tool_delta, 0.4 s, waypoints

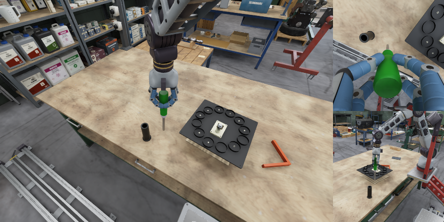R -9 376 384, 0 100 2, 100 0 0, 12, tips 21 -14 144, 18 14 144, -18 4 141, -18 -7 142. Base. Head 30 48. Camera 684, 0 74 67, 100 0 0

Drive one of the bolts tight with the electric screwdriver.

R456646511501502500488t498526485i500460474m500471478r500532477 B500500500
